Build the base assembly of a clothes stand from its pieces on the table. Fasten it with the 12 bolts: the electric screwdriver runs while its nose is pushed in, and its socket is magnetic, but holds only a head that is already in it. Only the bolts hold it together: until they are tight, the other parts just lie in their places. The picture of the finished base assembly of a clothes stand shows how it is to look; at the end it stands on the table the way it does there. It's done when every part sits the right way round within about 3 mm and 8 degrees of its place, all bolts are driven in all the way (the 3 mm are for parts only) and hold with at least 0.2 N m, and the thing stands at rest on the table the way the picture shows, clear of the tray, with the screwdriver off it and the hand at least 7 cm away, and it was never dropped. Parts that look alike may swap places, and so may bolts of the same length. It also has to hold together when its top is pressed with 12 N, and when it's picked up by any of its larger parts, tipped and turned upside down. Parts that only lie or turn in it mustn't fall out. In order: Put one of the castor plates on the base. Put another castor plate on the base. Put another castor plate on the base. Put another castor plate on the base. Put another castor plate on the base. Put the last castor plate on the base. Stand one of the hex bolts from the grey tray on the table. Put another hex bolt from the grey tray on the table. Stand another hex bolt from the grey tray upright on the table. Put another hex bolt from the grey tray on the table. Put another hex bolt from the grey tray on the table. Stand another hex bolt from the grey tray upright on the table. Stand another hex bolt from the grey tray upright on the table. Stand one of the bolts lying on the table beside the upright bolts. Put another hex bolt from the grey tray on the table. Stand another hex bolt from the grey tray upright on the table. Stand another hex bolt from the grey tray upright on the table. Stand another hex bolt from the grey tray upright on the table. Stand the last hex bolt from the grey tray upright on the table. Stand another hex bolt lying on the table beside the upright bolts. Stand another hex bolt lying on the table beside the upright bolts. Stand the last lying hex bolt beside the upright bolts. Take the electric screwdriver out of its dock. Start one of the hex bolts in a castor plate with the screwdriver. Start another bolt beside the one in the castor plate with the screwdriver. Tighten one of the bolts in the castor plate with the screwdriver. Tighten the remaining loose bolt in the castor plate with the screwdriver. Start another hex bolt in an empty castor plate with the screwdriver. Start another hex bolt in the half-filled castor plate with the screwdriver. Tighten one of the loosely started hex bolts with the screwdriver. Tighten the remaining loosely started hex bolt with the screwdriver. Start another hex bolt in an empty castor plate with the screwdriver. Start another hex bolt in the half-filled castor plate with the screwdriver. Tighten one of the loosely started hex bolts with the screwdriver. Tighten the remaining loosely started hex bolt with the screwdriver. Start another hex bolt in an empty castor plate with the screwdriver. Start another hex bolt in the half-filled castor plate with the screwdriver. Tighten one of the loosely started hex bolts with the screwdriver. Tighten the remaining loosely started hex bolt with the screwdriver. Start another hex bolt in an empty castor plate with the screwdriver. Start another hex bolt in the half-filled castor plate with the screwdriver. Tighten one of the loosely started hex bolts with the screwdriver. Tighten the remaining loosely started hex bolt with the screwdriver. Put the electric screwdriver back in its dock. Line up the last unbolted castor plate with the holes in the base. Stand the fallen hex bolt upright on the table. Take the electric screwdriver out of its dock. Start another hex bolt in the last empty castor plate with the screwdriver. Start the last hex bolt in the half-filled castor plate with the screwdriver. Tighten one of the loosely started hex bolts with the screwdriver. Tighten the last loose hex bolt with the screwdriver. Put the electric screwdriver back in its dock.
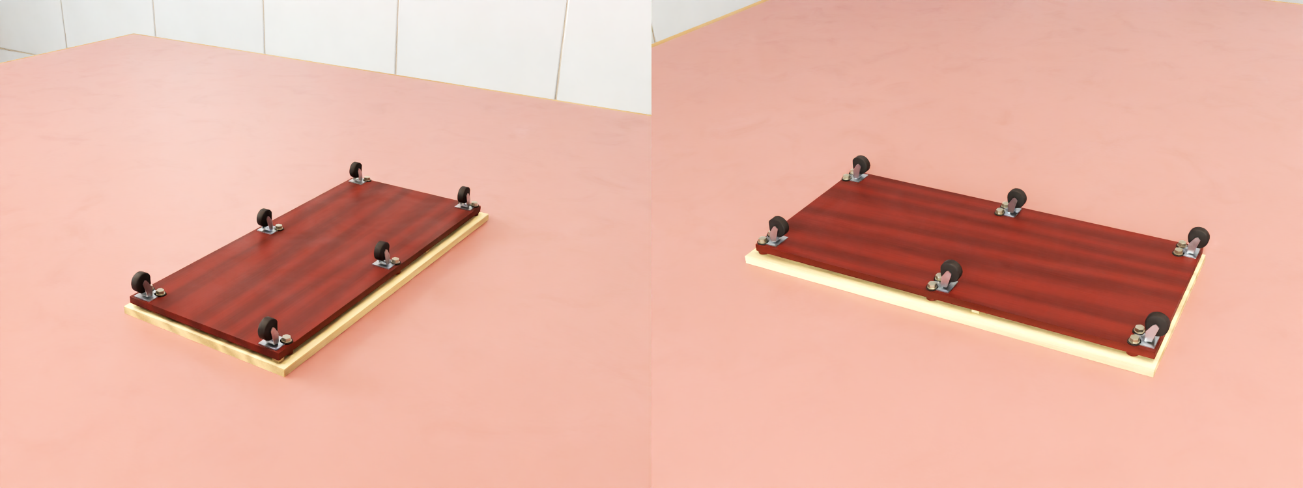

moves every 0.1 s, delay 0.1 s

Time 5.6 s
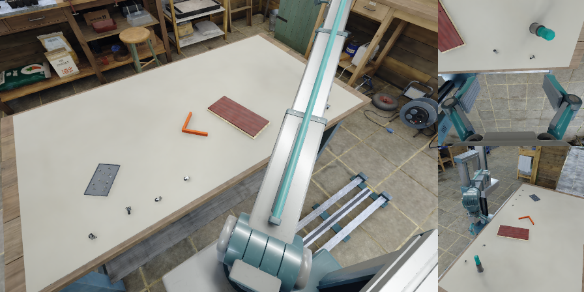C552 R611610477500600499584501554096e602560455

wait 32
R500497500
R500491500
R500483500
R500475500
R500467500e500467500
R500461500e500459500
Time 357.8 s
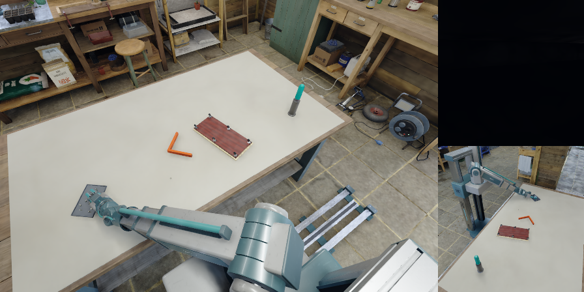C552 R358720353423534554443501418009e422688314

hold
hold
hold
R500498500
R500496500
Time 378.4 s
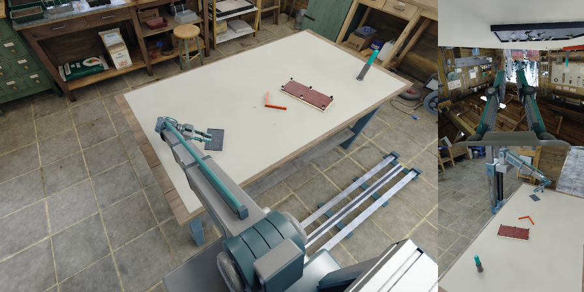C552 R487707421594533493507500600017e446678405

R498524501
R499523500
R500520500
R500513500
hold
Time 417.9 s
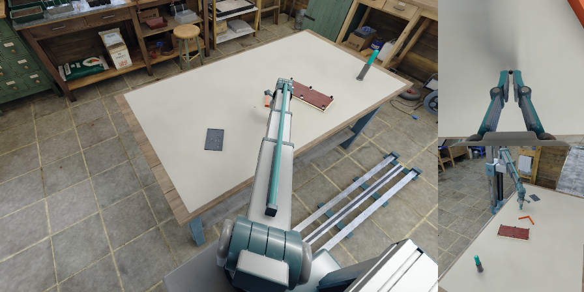C552 R577716466496600505584500554006e573654439

R500504500501500500500
hold
hold
hold
hold
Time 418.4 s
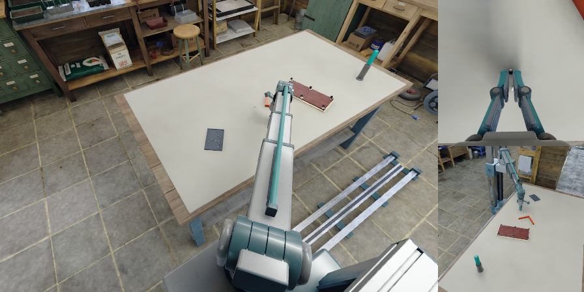C552 R578718466496600506584500554006e573657439

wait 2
R500502500
hold
R501503500
R501502500
R500502500
R500502500
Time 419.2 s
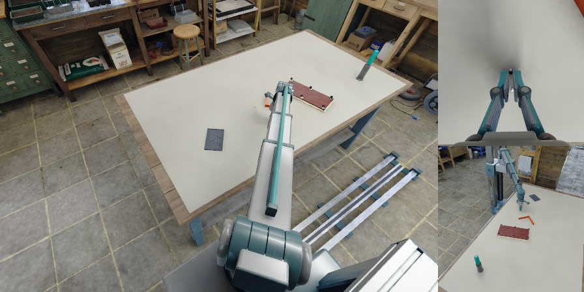C552 R578719466496600506584500554006e573657439

R500502500
R500502500
hold
R500500500
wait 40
R500499500
hold
R500499500500500500509
hold
hold
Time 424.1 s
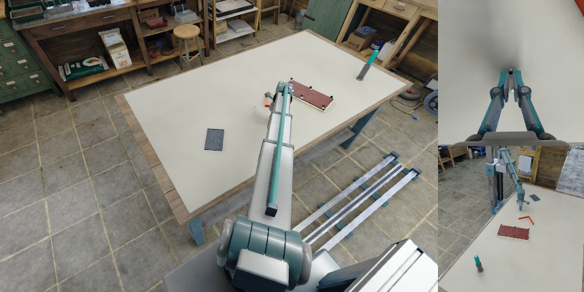C552 R578719466496600506584500554006e573657439

hold
hold
R500499500
R500497500
R500494500
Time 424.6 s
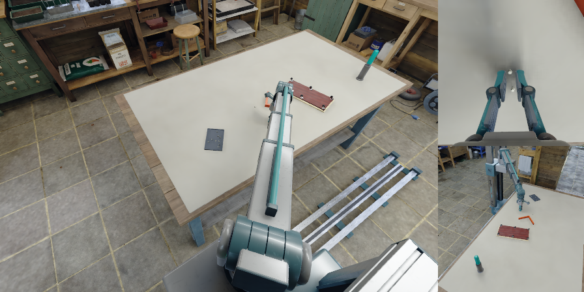C552 R578719466496600506584500554015e573657439

R500491500
R497488498499502501500
R492486496498505503500
R482486492495510506500
R473488488492516509500
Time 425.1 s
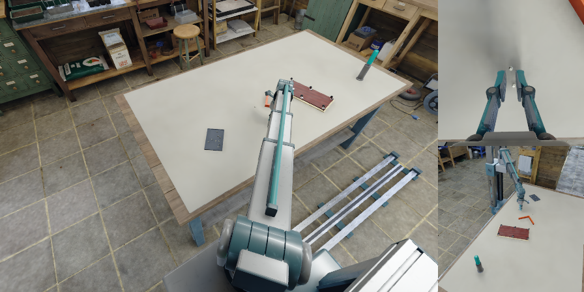C552 R577716466495600506585501552015e573654439

R465490484489522513500
R459491481486527516505
R455491479484531519500
R453491479482534521500
R453492479481536522496
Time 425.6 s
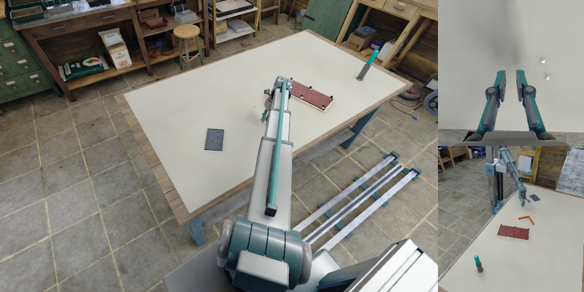C552 R564711459479598495595522524021e569652438

R454493480481537522500
R456493480481537522500
R458492481481537522500
R459493481481537522500
R459493482481537523500
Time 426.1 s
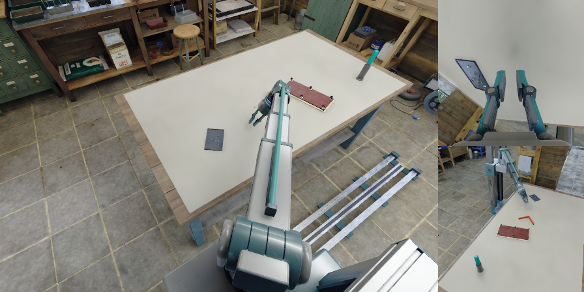C552 R546708452448585490583547469017e569655433

R460493482482537523500
R460493483482537522500
R461492483482537522500
R461492483481537522500
R460492482481537522500
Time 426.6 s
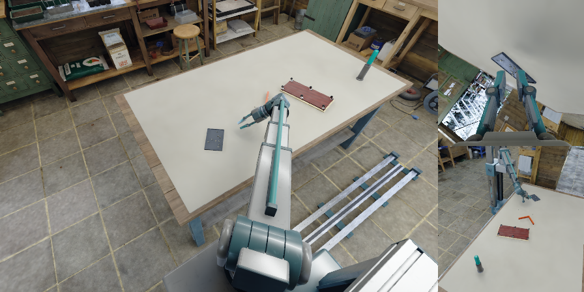C552 R530706445424565504540552424017e566662419

R459492482482537522500
R458493481482536522500
R458494481482536522500
R458494481483535521500
R458494481484533519500
